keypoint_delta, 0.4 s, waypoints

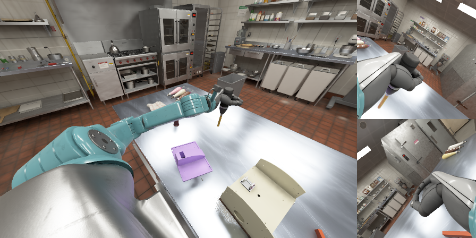R 513 394 28, 32 -2 95, 95 0 -32, 0, tips 18 41 105, 19 54 107, 7 44 64. L 248 247 424, 96 25 -11, -12 2 -99, 0, tips 14 -41 121, 21 -44 123, 6 -46 123. Base. Head 51 38. Camera 626, 0 62 78, 100 0 0

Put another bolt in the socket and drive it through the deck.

R509539524454463503456462510t500501499i500499499m500500500 L559486439487501456497501463t515471484i495532476m499508495 B500500500
